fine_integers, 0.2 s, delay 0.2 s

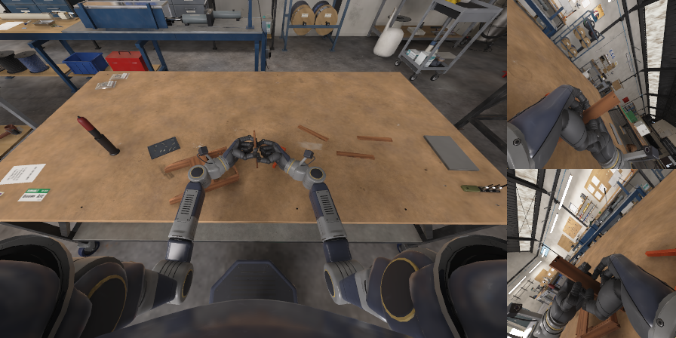R 529 -4 179, 0 100 0, 100 0 0, 11, tips 18 30 106, 18 66 108, 6 45 63, -10 43 56, -22 42 51. L 530 -22 205, 0 -100 8, -100 0 1, 9, tips 18 -31 106, 17 -66 107, 6 -45 63, -10 -43 56, -22 -42 51. Base. Head 0 55. Camera 105 0 669, 57 0 -82, 0 -100 0
52907,-413,17931,-12074,-12176,-12075,1074,1767,2974,10630,1781,6600,10774,613,4497,6257,-1006,4266,5563,-2175,4164,5069,52983,-2180,20496,11590,-11429,12333,945,1786,-3069,10565,1748,-6554,10706,632,-4472,6282,-1047,-4311,5556,-2198,-4185,5073,0,0,0,-14,9582

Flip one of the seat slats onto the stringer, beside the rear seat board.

52896,-400,17939,-12072,-12182,-12077,1739,1655,2559,10626,1637,7032,10767,614,4476,6320,-1060,4208,5608,-2134,4163,5072,52991,-2177,20479,11590,-11430,12325,0,1845,-4178,10160,1946,-5495,10250,634,-4476,6276,-1074,-4342,5523,-2136,-4204,5144,-9,14,1,-17,9584
